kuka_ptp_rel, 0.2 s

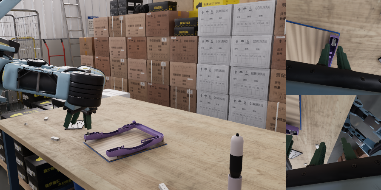R joints 97 64 -85 128 100 -71 124, 346 -193 154, -18 40 -90, -91 -42 0, 40. L joints 104 -8 -99 66 84 -79 66, 483 -107 85, 0 0 -100, 15 99 0, 19. Torso joints 435. Base. Camera -189 -1209 514, 67 71 -22, 72 -69 -2

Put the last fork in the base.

L: PTP_REL {A1 0.22, A2 0.10, A3 0.20, A4 0.29, A5 0.09, A6 -0.24, A7 0.14}
